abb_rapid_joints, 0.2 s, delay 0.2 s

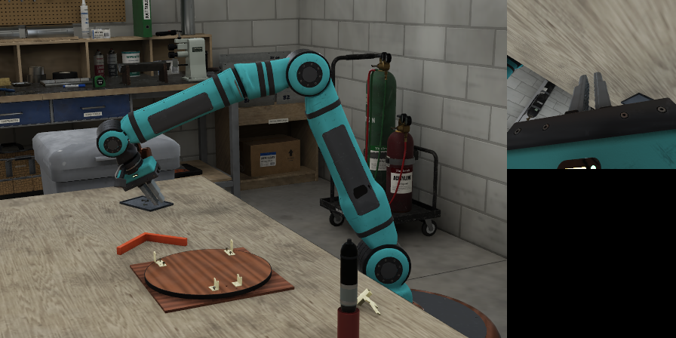R joints 18 17 95 -13 99 106, 647 -250 83, -54 -6 -84, 72 -55 -42, 10. Camera 1221 1724 644, -39 -89 -23, -91 41 -2
MoveAbsJ [18.4,17.1,94.6,-13.1,98.9,105.6], vmax, fine, tool0;
g_MoveTo 10.1;

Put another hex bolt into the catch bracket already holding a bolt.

MoveAbsJ [24.1,20.2,90.9,-18.3,99.8,119.0], vmax, fine, tool0;
